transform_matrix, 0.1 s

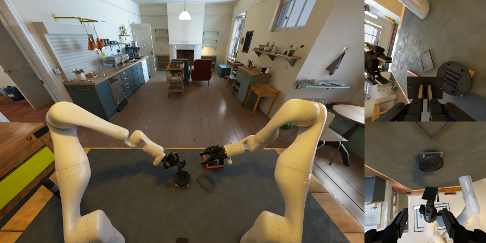R 431 -130 204, 0 91 -41, -100 4 9, 65. L 414 27 168, -5 -76 -64, -28 63 -72, 7. Camera -72 0 843, 82 0 -58, 0 -100 0
right matrix: -0.096 -0.995 0.003 0.431 -0.409 0.042 0.912 -0.130 -0.908 0.086 -0.411 0.204; gripper: 0.065
left matrix: -0.958 -0.283 -0.049 0.414 -0.147 0.629 -0.764 0.027 0.247 -0.724 -0.644 0.168; gripper: 0.007

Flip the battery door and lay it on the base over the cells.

right matrix: 0.047 -0.999 -0.002 0.430 -0.541 -0.027 0.841 -0.141 -0.840 -0.039 -0.542 0.200
left matrix: -0.976 -0.212 -0.054 0.410 -0.134 0.773 -0.620 0.023 0.173 -0.597 -0.783 0.158; gripper: 0.000
